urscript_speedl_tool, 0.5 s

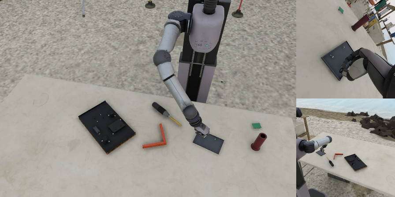R 271 1084 673, -10 99 4, 92 10 -37, 0, tips 15 34 90, 16 44 91, 6 36 56, -9 35 50. Base. Camera 1125, -1 76 65, 100 1 0

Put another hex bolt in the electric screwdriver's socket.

speedl(in_tool([0.002, -0.005, -0.020, 0.00, 0.00, 0.00]), a=5)
rq_move(254)
set_thumb([0.000, 0.000, 0.000])
set_index([0.000, 0.000, 0.000])
set_middle([0.000, 0.000, 0.000])
set_ring([0.000, 0.000, 0.000])
set_base([0.000, 0.000, 0.000])
